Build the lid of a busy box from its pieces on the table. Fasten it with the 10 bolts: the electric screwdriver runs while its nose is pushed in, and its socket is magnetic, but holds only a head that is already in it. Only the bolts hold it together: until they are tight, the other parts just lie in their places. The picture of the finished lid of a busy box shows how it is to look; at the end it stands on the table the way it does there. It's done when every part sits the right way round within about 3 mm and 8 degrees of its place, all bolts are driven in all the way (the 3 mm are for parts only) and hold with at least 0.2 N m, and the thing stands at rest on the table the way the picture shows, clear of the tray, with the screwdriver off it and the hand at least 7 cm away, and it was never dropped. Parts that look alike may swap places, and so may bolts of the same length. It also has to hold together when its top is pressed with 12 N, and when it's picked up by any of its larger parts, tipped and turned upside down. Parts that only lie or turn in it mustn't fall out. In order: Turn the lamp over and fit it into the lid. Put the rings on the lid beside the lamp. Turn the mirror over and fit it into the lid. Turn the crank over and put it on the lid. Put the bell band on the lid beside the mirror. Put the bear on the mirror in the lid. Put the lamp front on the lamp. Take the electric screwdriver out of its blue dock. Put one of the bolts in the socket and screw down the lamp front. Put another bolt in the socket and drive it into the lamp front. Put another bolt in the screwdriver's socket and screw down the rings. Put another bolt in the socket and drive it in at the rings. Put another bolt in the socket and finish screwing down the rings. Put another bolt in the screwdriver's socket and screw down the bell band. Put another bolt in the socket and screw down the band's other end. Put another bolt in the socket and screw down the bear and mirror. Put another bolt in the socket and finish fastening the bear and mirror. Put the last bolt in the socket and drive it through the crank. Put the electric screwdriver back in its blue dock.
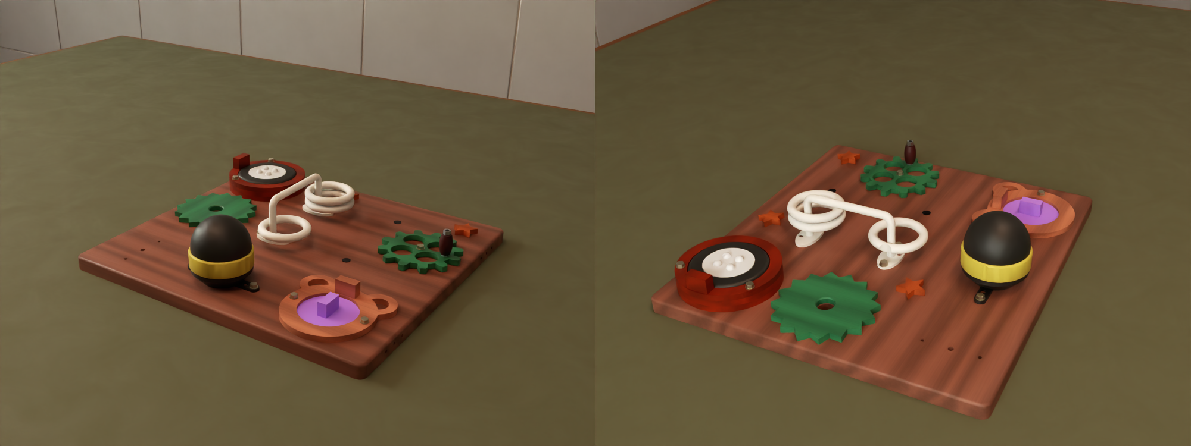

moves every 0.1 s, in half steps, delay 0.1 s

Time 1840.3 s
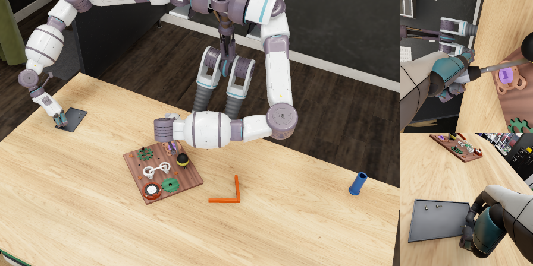C547 R352846584509599505568497427003t524541633i527575635m509554593e372733679 L476821558450573547434502425000t584382598i531458582m507456571e591761514

R500506500
Rt500502500i500499500
Rt500506500i500496500
Ri500495500
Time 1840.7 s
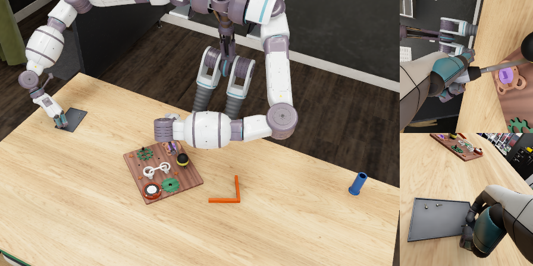C547 R352848584509599505568497427000t524544633i527574635m509554593e372734679 L476821558450573547434502425000t584382598i531458582m507456571e591761514

Rt500504500i500495500
Rt500503500i500495500
Rt500503500i500495500
Rt500503500i500496500
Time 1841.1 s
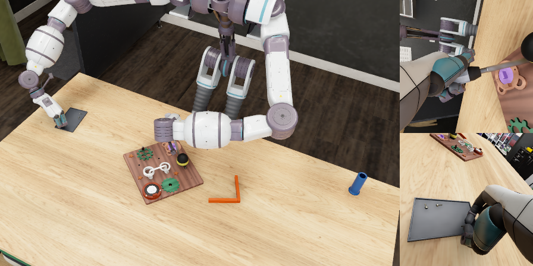C547 R352848584509599505568497427000t524548633i527567635m509554593e372734679 L476821558450573547434502425000t584382598i531458582m507456571e591761514

Rt500500499i500499500
Rt501502499i501498499m500500497
Ri501497499m500499496
Ri500497499m500499496
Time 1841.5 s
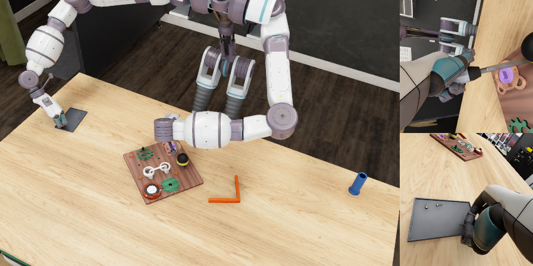C547 R352847584509599505568497427000t524549633i528566635m509554591e372734679 L476821558450573547434502425000t584382598i531458582m507456571e591761514

Rt500502499i500498499m500500496
R502500498
R504500494m500501497
R508500492m500501497
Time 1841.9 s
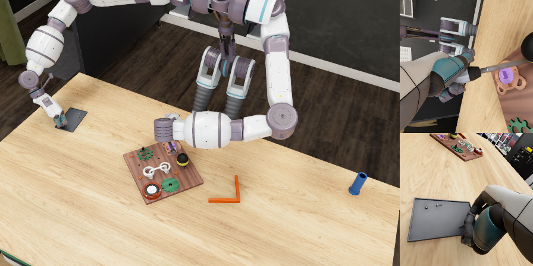C547 R353848584509599505568497427000t524549633i528566635m509554587e372734679 L476821558450573547434502425000t584382598i531458582m507456571e591761514

R508500490
R508500490
R508498492
hold
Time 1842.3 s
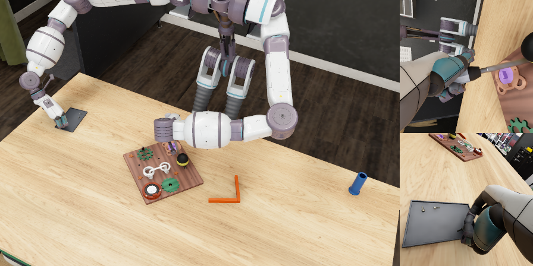C547 R354847582509599505568497427000t524549633i528566635m509555584e372734678 L476821558450573547434502425000t584382598i531458582m507456571e591761514

R502500500t500501499i500500499m500500501
Rt500496500i499505500m500500503
Rt500493500i499509500m500502505
Rt500493500m500502505
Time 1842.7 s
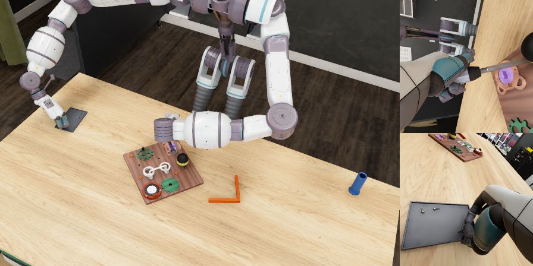C547 R355847582509599505568497427000t524547633i527569635m509555586e372734678 L476821558450573547434502425000t584382598i531458582m507456571e591761514

Rm500500503
Rt500498500m500500502
Rm500498503
hold
hold
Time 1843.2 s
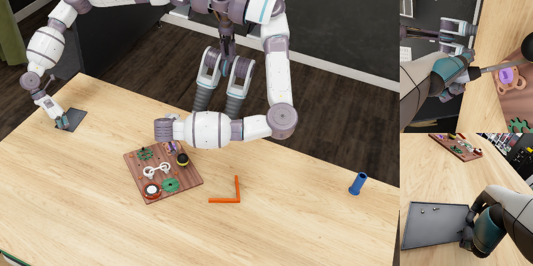C547 R355847582509599505568497427003t524541633i527575635m509554593e372734678 L476821558450573547434502425000t584382598i531458582m507456571e591761514

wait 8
R500498500
hold
R500492500
R500488500
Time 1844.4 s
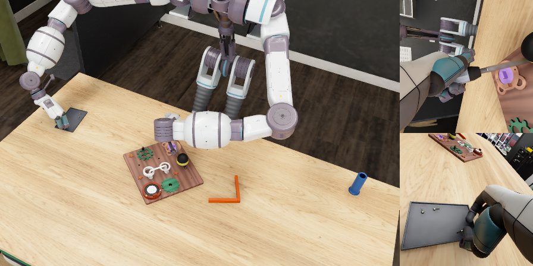C547 R355847582509599505568497427003t524541633i527575635m509554593e372733678 L476821558450573547434502425000t584382598i531458582m507456571e591761514

R500480496502500500500
R498478490504500504500
R498478488506500506500
R498484490e496486492
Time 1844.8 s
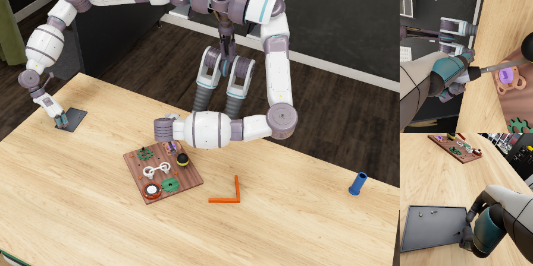C547 R354843580507599507568501427003t524541633i527575635m509554593e372731678 L476821558450573547434502425000t584382598i531458582m507456571e591761514

R500492494504500502500
hold
hold
hold
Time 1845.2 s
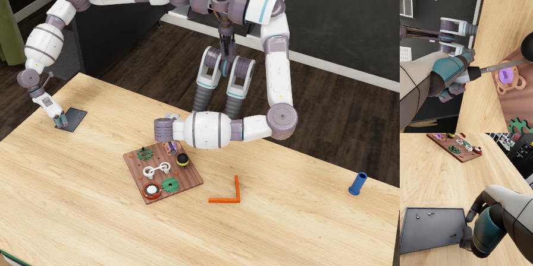C547 R354842580506599509568503427003t524541633i527575635m509554593e371730677 L476821558450573547434502425000t584382598i531458582m507456571e591761514

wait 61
R500494500500496500500
R500484500500492500500
R500464500500484500500
R500446502500476500500
